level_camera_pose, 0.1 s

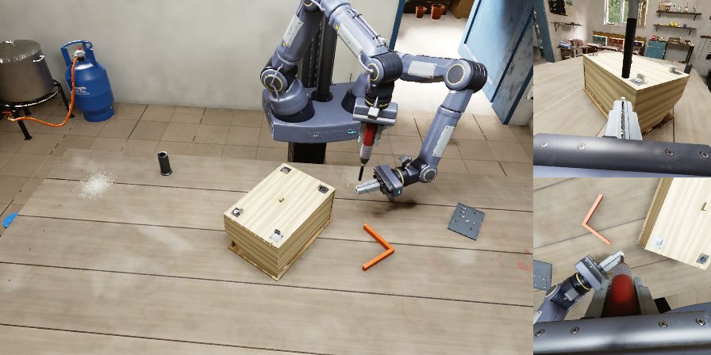R 300 671 906, 1 100 1, -97 0 25, 32. L 310 874 910, -95 16 -26, -26 -1 96, 2. Base. Camera 1033, 1 67 74, 100 -1 0
R575668477501600501403500525032 L577718477405516474474499596002 B500500500

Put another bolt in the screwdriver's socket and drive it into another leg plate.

R575672477501600501403500525022 L578718477405516474474499596000
